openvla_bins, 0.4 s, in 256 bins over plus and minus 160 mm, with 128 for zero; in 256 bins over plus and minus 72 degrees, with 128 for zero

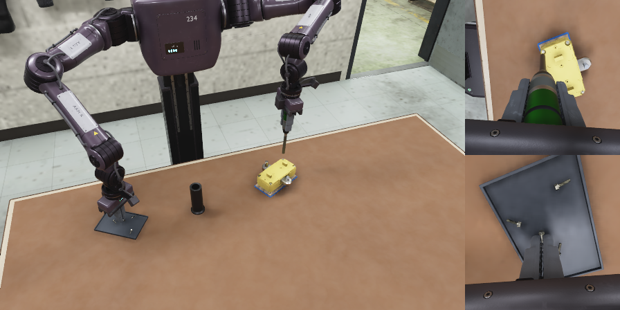R -370 206 1241, -5 74 67, -50 56 -65, 2. L 185 -105 1295, -2 76 65, 30 62 -72, 29. Base. Camera 1736, -1 -76 -65

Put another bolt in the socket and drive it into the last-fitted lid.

129 118 120 128 128 128 0 125 130 126 126 123 134 0 128 128 128
